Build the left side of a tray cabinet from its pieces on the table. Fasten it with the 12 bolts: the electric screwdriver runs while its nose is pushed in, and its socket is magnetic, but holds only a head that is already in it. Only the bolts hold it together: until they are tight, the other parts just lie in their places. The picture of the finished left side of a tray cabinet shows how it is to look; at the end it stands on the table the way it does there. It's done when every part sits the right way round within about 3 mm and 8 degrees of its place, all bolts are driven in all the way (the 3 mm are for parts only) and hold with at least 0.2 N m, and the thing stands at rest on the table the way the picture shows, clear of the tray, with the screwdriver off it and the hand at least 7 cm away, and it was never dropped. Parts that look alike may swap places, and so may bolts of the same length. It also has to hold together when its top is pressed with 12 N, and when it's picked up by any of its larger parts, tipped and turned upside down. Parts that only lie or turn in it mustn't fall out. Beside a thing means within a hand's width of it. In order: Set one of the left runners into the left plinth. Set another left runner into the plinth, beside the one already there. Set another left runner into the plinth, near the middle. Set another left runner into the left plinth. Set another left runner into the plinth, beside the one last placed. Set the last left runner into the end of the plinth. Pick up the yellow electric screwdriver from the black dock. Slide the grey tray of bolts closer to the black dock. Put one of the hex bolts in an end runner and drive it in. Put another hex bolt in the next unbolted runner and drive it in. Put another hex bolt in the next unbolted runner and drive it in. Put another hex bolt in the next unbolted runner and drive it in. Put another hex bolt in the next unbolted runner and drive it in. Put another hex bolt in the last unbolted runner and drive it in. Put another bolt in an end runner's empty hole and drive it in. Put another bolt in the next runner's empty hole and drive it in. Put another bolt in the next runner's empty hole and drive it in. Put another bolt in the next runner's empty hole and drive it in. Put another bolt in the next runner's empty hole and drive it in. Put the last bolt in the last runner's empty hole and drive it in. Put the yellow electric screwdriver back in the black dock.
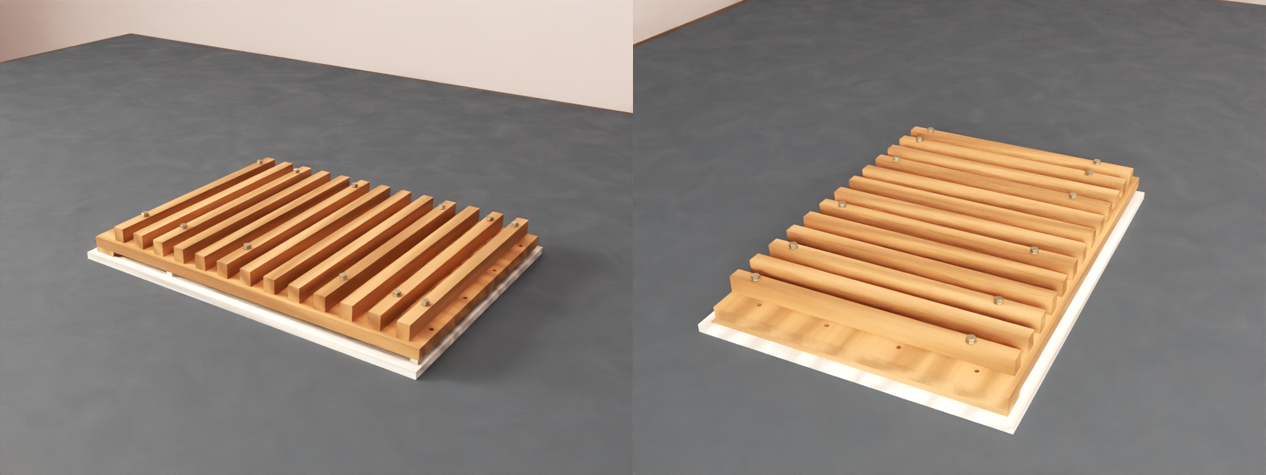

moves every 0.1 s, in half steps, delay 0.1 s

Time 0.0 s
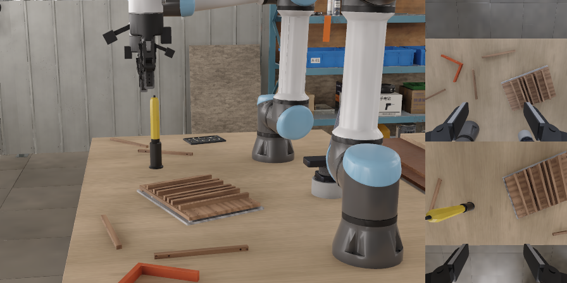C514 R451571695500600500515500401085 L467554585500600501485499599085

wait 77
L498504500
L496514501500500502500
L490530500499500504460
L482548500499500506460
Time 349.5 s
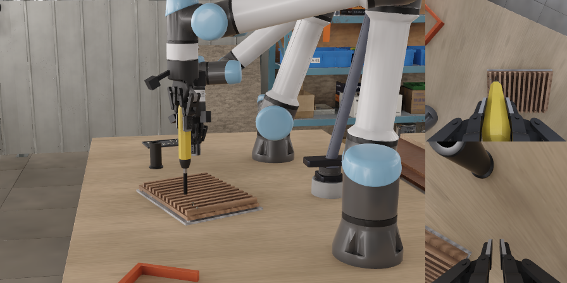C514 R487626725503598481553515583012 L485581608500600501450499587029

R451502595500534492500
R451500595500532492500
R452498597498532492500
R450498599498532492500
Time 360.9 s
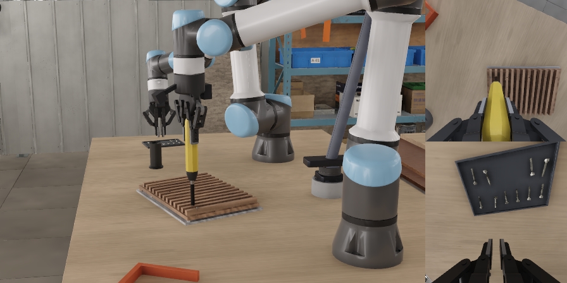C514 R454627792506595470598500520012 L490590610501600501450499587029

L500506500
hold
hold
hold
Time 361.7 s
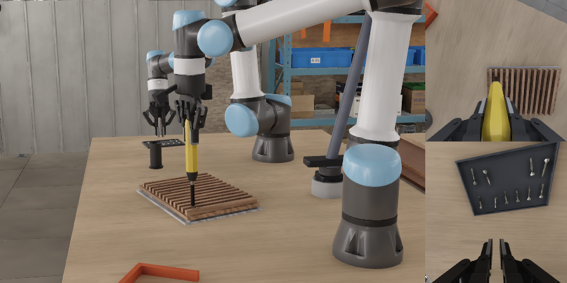C514 R454627792506595470598500520012 L490590610500600501450499587029

hold
L502506500
hold
L500506500
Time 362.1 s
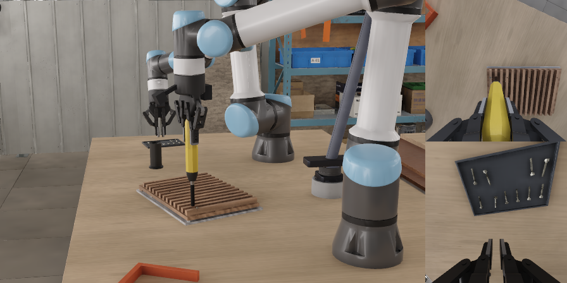C514 R454627792506595470598500520012 L490590610500600501450499587029

hold
hold
hold
L500508500
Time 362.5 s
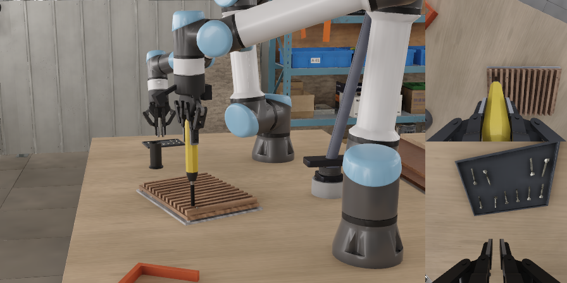C514 R454627792506595470598500520012 L490590610501600501450500587029

hold
L500506500
hold
hold
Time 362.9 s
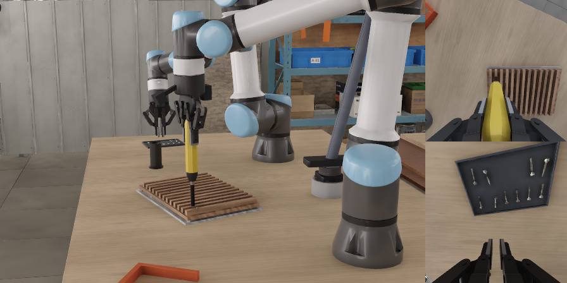C514 R454627792506595470598500520012 L489590610501600501450500587029

hold
hold
hold
hold
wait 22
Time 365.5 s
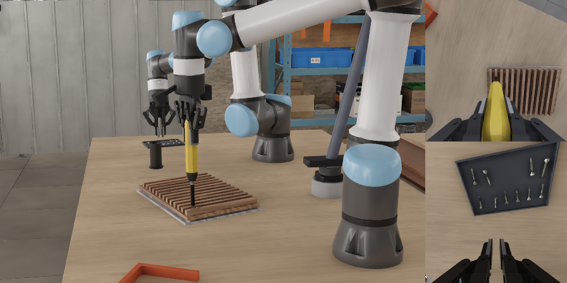C514 R454627792506595470598500520012 L489590610501600501450500587029

hold
hold
hold
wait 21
L502502498
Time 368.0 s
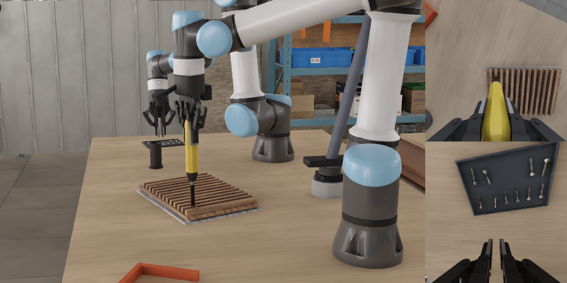C514 R454627792506595470598500520012 L489590610501600501450500587029

R498502509496500499500 L500484498
R497506517489500498503 L500462498
R494512532479502496500 L500458500
R491516547473502495500 L500466500
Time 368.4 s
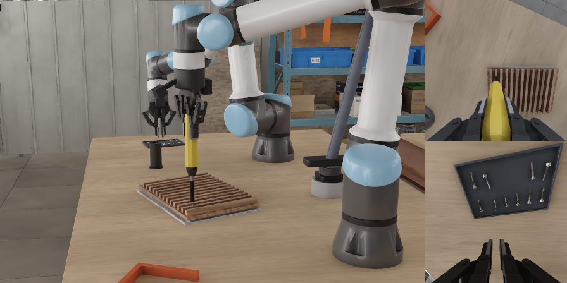C514 R454627795507594465598500520015 L489585609500600501450499587029

R490520553466502494496 L507482495
R490522551466502494500 L516486487
R492524540475500495500 L531484473
R493520526483500497500 L543476459
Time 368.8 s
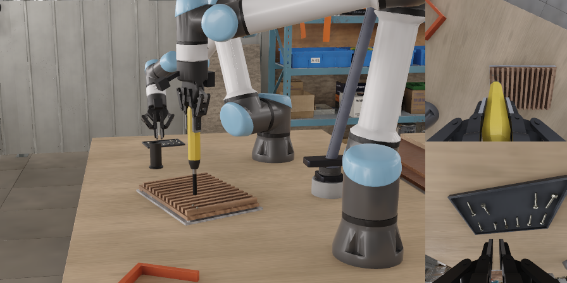C514 R451632806510583445598501518010 L492581607500600501450499587029

R496514513491500498500 L559470446
R499512506 L569468438498500500500
R498506500500500500500 L567470438
L557474448
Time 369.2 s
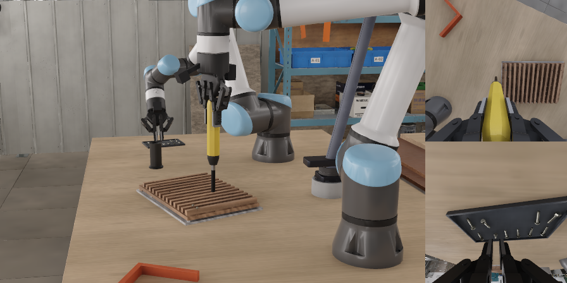C514 R451635808511579440598500519010 L505575595499600501451498587029

R500500500 L543478461
L530482474
R500500500 L514490487
hold
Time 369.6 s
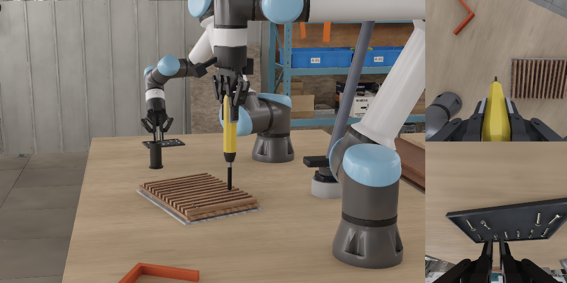C514 R451635808511579440598501519010 L513571588499600501450499587029

L500498500500500500500
hold
hold
hold
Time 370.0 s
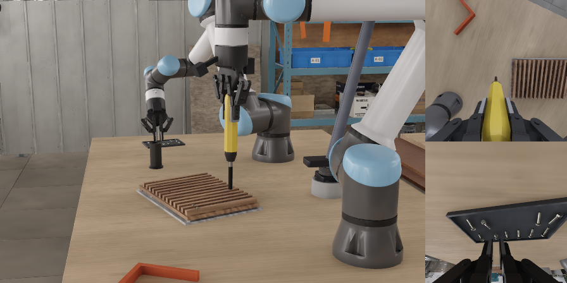C514 R451635808511579440598501519010 L513571588499600501450499587029

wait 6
R502500498
R501500496
hold
hold
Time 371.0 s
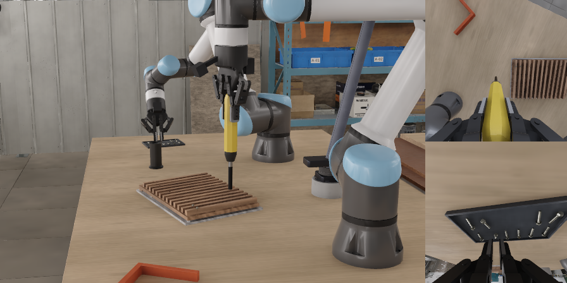C514 R451635808511579440598501519010 L513571588499600501450499587029

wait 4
R500504500
R500506498
R498506498500496500500
R496504499500490500500
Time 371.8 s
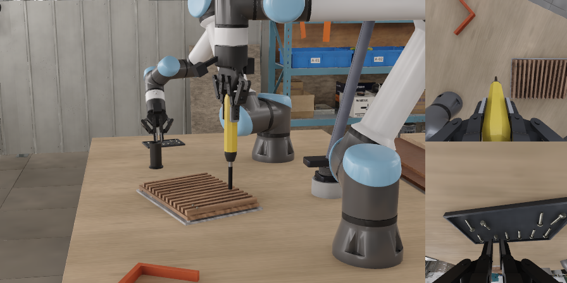C514 R451636807511579440598501519010 L513571588499600501450499587029

R496502499500484500500
R496500499500482500500
R496500501500486500500
hold
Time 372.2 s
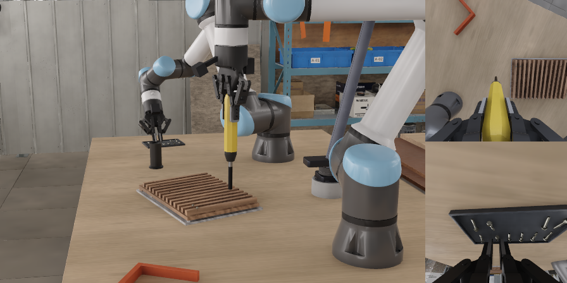C514 R450636807518579442595501530010 L513571588499600501450499587029

R500498500500498500500
hold
hold
hold
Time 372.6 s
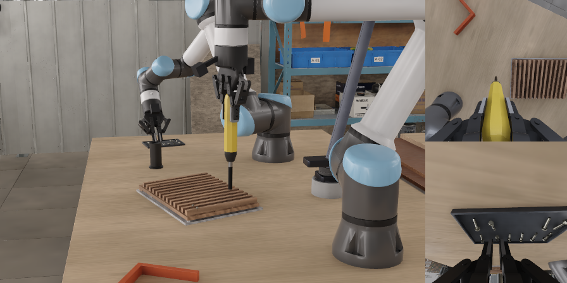C514 R450636807519579442595501532010 L513571588499600501450499587029

R500502500
R500504500
R500506500
hold
R500504500
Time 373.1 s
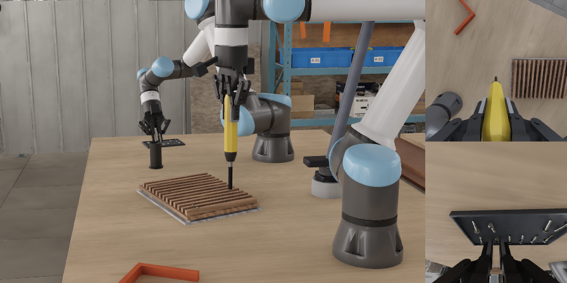C514 R450637807519579442595501532010 L513571588499600501450499587029

R500504500
R500504500
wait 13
R500502500
R500498500
R500496498
R501496496
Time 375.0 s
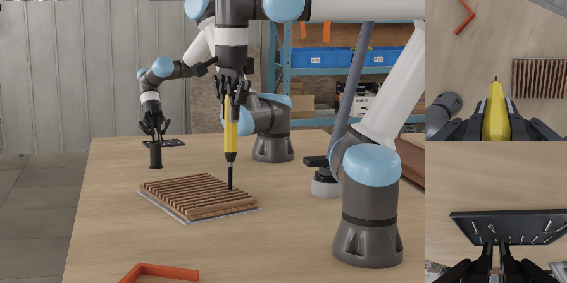C514 R450637807519579442595501532010 L513571588499600501450499587029

R503498495
R502498498
hold
hold
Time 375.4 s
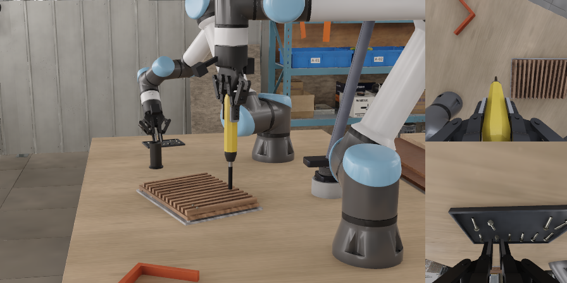C514 R450636807519579442595501532010 L513571588499600501450499587029

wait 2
R500502500
R500504500
R500506500
hold
R500504500
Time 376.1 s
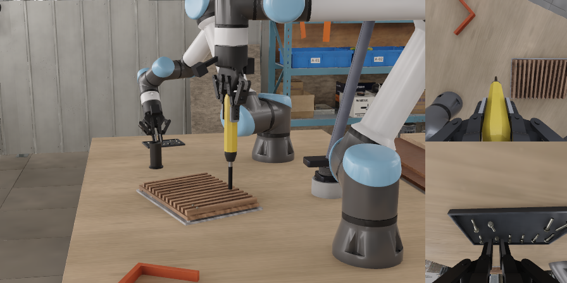C514 R450637807519579442595501532010 L513571588499600501450499587029

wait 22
R500500500
R500494500
R501484496504500499500
R502478489508502500504
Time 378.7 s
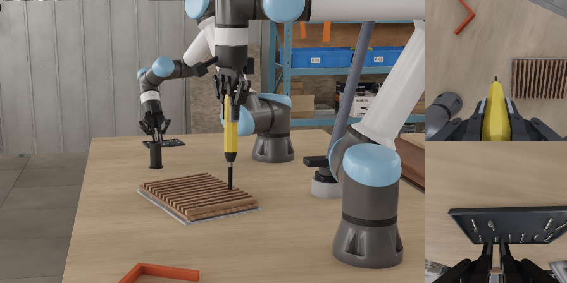C514 R450636807519579442595500532010 L513571588499600501450499587029

R506472476517506505500
R509470464526510507500
R514472455532512508500
R515478452534514508500
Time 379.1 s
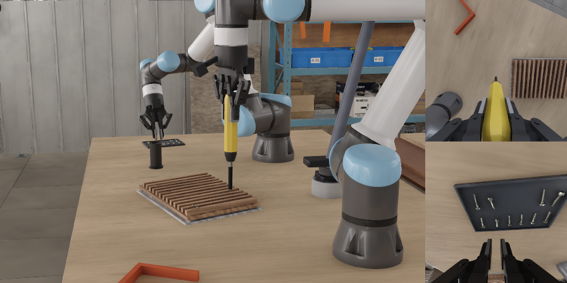C514 R451630801513588454597499526014 L513571588499600501450499587029

R511486461528512509500
R507492472520508506500
R505496485511504504503
R501498494504500501503
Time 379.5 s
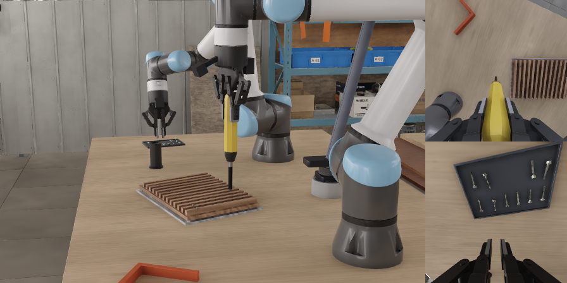C514 R454628793505595470598500519015 L513571588499600501450499587029

R500500498500500500493
hold
hold
hold
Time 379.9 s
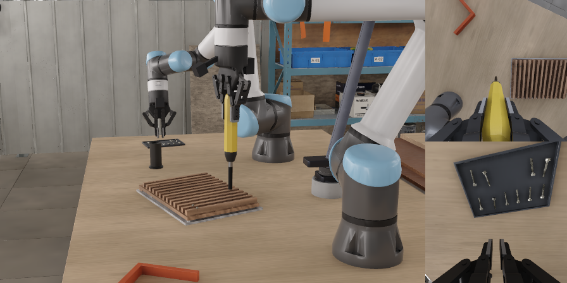C514 R454627793505595470598500518011 L513571588499600501450499587029

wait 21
R499500504498498498500
R496502511493498497500
R494506522485496495500
R491510538476492494500
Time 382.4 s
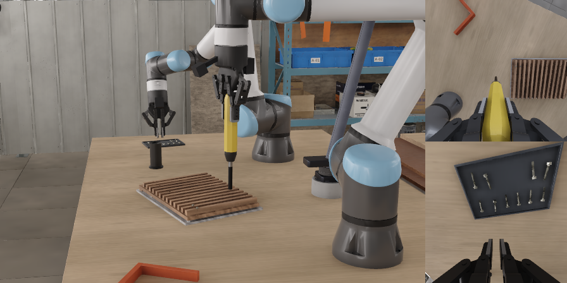C514 R453628794507594467598500520011 L513571588499600501450499587029

R489514549470490492500
R490518551466490492500
R490522545470490494500
R492522530479494496500
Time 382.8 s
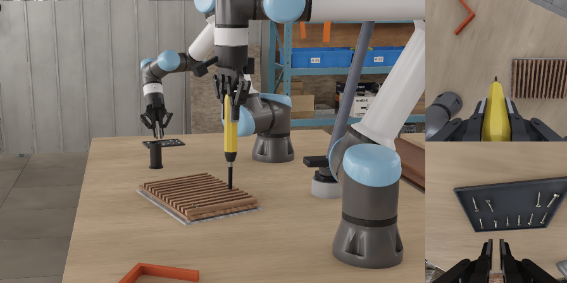C514 R451631805515584448596500527011 L513571588499600501450499587029

R495516515487496496500
R498514509
R498508502
hold
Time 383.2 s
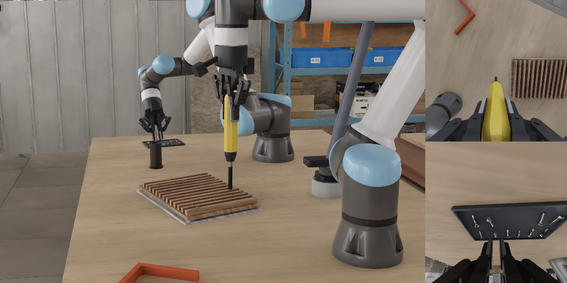C514 R450635808518579442595500530011 L513571588499600501450499587029

hold
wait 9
R500502500
hold
R500504500
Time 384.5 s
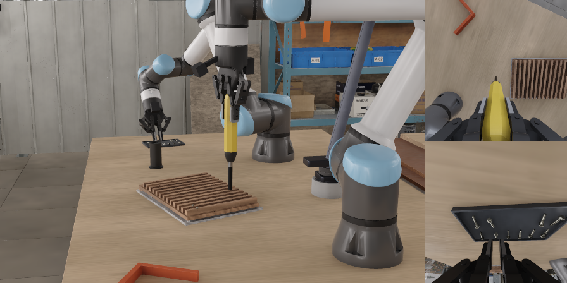C514 R450635808518579442595500530011 L513571588499600501450499587029

R500504500
R500504500
R500504500
R500504500
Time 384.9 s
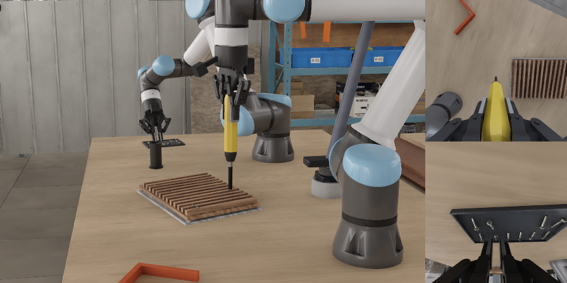C514 R450636808518579442595500530011 L513571588499600501450499587029

R500504500
R500504500
R500504500
R500504500
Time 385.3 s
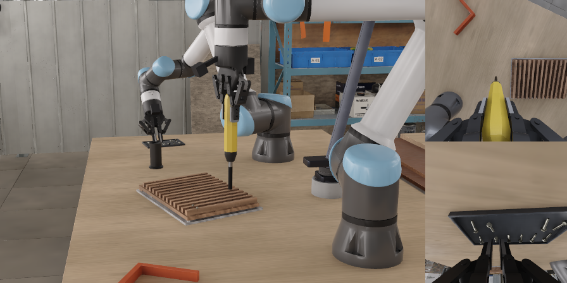C514 R450637808518579442595500530011 L513571588499600501450499587029

R500504500
R500504500
R500504500
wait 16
R500504500500500500494
hold
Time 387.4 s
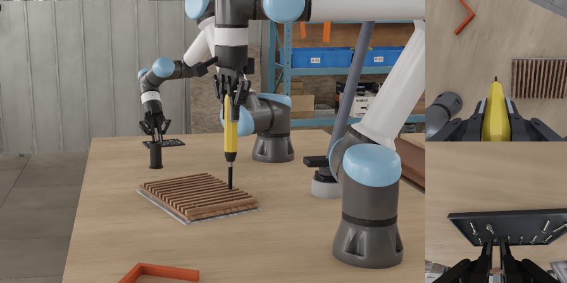C514 R450637808518579442595500530011 L513571588499600501450499587029

hold
R500500502
hold
hold
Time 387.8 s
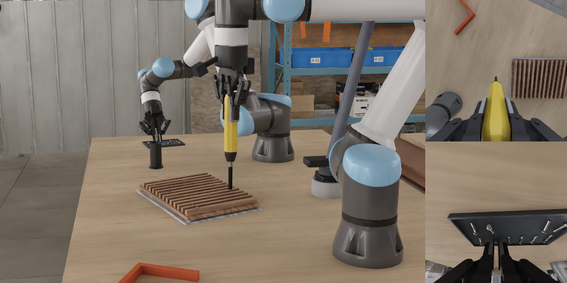C514 R450637808518579441595500530006 L513571588499600501450499587029

R502504498
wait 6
R502502498
R502494498
R501484496
R502470489502502500500
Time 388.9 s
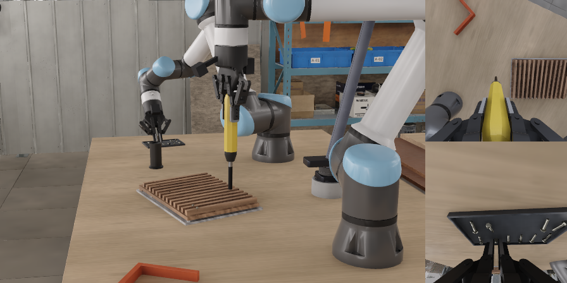C514 R450636808518579442596500530006 L513571588499600501450499587029

R505462475505504495500
R508456456509506492500
R512456437512508488500
R514456424515510485500
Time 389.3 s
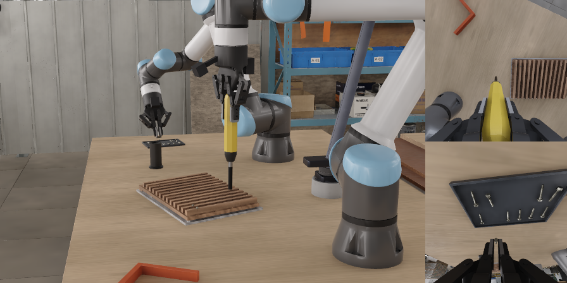C514 R452628800519581445596495526006 L513571588499600501450499587029

R516458415517510484500
R515456409519512484500
R515460407519512484500
R516466403519512484500
